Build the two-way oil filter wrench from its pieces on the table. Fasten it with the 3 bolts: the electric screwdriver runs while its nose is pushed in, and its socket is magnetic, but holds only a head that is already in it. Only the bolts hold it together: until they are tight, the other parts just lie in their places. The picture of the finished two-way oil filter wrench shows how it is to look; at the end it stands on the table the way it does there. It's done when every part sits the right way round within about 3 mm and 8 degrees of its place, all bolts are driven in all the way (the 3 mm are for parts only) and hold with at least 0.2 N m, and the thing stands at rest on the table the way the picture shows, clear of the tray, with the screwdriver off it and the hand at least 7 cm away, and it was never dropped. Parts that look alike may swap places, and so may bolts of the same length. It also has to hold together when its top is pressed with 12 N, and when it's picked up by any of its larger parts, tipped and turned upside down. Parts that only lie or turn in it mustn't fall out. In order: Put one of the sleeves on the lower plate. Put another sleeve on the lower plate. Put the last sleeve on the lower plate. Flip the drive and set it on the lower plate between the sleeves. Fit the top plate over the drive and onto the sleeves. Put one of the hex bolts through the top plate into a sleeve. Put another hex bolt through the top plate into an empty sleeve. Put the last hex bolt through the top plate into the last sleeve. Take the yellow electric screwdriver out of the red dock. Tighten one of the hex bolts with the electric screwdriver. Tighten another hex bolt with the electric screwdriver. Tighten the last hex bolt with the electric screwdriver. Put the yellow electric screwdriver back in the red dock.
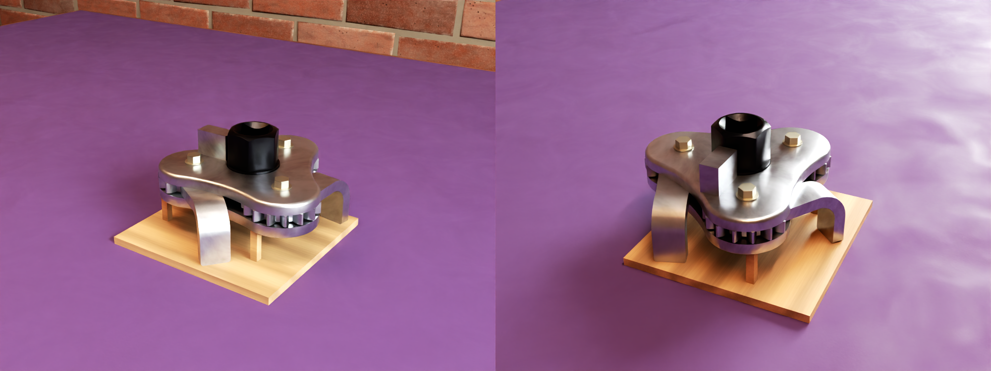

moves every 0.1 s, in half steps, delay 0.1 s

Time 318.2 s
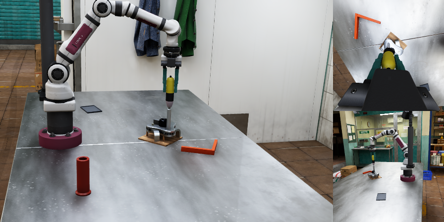C516 R514606679500600500400500501033

R497472497
R489454484
R482440466
R471444442
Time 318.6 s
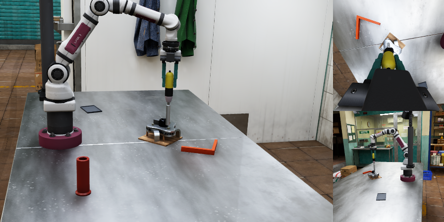C516 R513599677500600501400500502033

R463454423
R457462415
R453466411
R451470410
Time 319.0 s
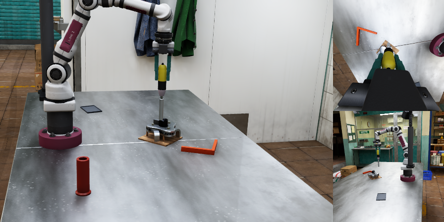C516 R504590661501600501400501501033

R449474409
R449478409
R449480409
R451482410
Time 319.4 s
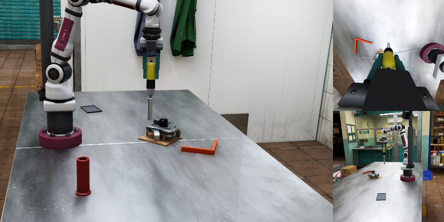C516 R494585641501600502400501501033

R453482410
R452484408
R450484406
R450486406
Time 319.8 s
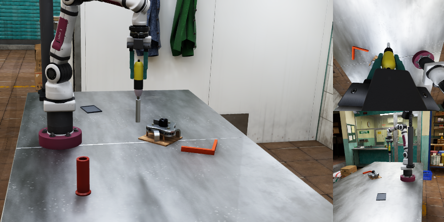C516 R484582622501600502400501501033

R448488407
R448490407
R449492409
R450494406
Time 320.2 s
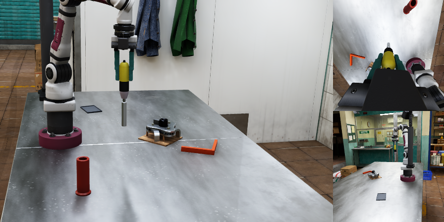C516 R473580603501600502400501501033

R450496408
R450498408
R450500408
R450504406
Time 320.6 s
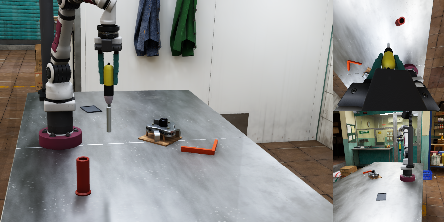C516 R462579583501600502400501501033

R452508406
R453512410
R456516419
R465522437
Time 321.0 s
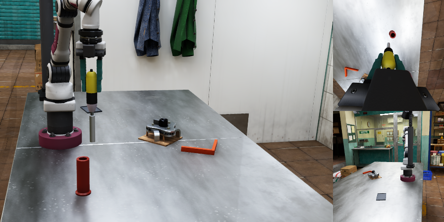C516 R452582564501600502400501501033

R476528453
R488528472
R497522488
R501512498
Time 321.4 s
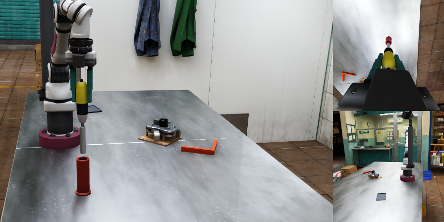C516 R448588556501600501400501501033

hold
hold
R500498500
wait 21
R499506498
R499516498
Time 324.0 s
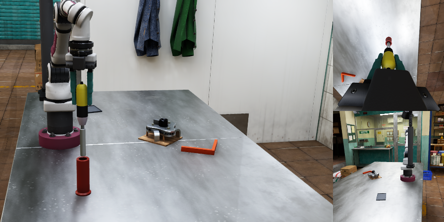C516 R448589556501600500400501501033

R500526500
R501532502
R499540502
R498548501
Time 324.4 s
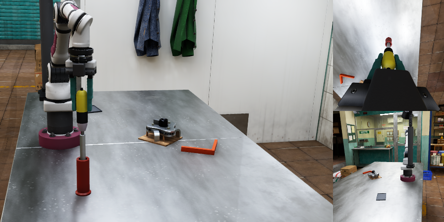C516 R448594556501600500400501501033

R498552499
R498552499
R498550501
R500546500
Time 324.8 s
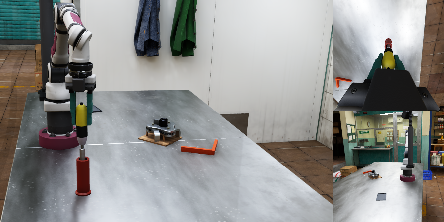C516 R448606555501600500400501501033

R500540500
R500532500
R500524500
R501518502
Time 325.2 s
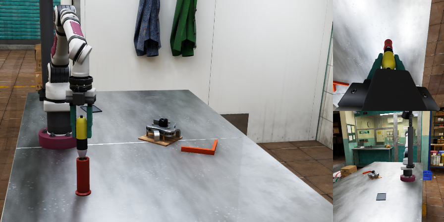C516 R448615555501600500400501501033

R501512502
R500510500501500502515
hold
R498502499
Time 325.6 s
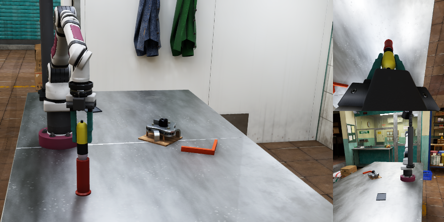C516 R448618556501600501400501502033

R498502501498500501500
hold
hold
hold
